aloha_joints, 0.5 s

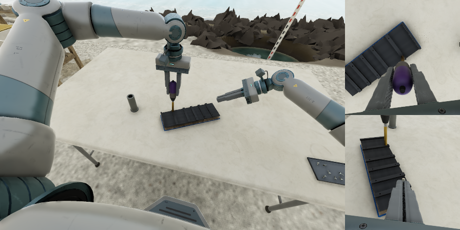R joints 66 40 -68 82 -62 63 -64, 679 -96 862, -1 82 -58, 100 2 0, 2. L joints 105 31 -102 102 102 -83 70, 595 133 933, 0 1 -100, -1 100 1, 33. Torso joints 618. Base. Head 14 50. Camera 130 18 1339, 62 16 -77, 24 -97 0
[1.838, 0.543, -1.787, 1.785, 1.777, -1.452, 1.218, 0.26, 1.152, 0.694, -1.179, 1.432, -1.084, 1.091, -1.112, 0.01, 0.618, 0.000, 0.000, 0.000, 0.245, 0.873]

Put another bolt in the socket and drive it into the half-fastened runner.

[1.826, 0.545, -1.790, 1.785, 1.768, -1.442, 1.216, 0.00, 1.153, 0.693, -1.179, 1.429, -1.083, 1.092, -1.113, 0.00, 0.618, 0.000, 0.000, 0.000, 0.242, 0.874]
